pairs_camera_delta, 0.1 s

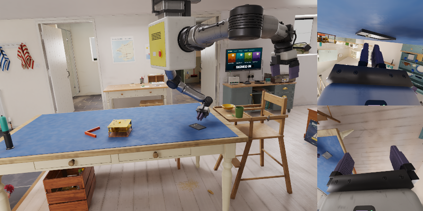R 564 -141 922, 22 93 28, 19 24 -95, 94. L 322 100 1623, -48 75 -46, 78 12 -61, 12. Base. Camera 587, -5 -96 -26

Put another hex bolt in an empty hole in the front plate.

R: position x=+0 y=+0 z=+0 | L: position x=-10 y=+10 z=-7 rotation rx=-0.1 ry=-1.4 rz=-0.4
